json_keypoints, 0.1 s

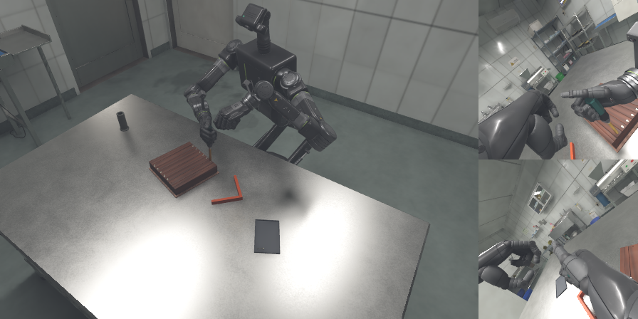R 486 271 231, -34 94 -5, 94 34 0, 0, tips 66 95 80, 22 48 73, 5 46 73, -12 44 73, -29 47 74. L 490 297 275, 30 -7 -95, -93 20 -31, 5, tips 18 -32 106, 18 -62 108, 6 -43 74, -10 -41 66, -21 -39 59. Base. Camera 1042 1152 1059, -43 -59 -68, -81 59 1
{"right": {"points": [526.2, 158.5, 237.5, 476.2, 267.9, 231.2, 495.0, 274.6, 231.1], "thumb": [65.8, 95.1, 79.5], "index": [21.9, 48.1, 73.1], "middle": [5.4, 46.2, 73.1], "ring": [-12.0, 44.4, 72.9], "little": [-29.0, 46.7, 74.1]}, "left": {"points": [453.7, 305.2, 389.0, 478.5, 299.7, 271.0, 502.1, 294.7, 279.0], "thumb": [17.7, -32.2, 106.1], "index": [17.9, -61.7, 107.8], "middle": [6.5, -43.4, 74.4], "ring": [-10.1, -40.6, 65.9], "little": [-21.3, -39.1, 59.4]}, "base": [0.0, 0.0, 0.000]}

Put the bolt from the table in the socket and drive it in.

{"right": {"points": [525.5, 159.2, 231.4, 475.5, 268.6, 224.8, 494.3, 275.3, 224.7], "thumb": [64.2, 95.1, 80.1], "index": [22.0, 47.9, 70.8], "middle": [5.5, 46.2, 70.3], "ring": [-12.2, 44.8, 70.1], "little": [-29.1, 47.5, 73.8]}, "left": {"index": [17.7, -61.3, 108.2], "middle": [5.7, -43.6, 74.8], "ring": [-10.1, -40.6, 65.4], "little": [-21.1, -39.4, 60.1]}}
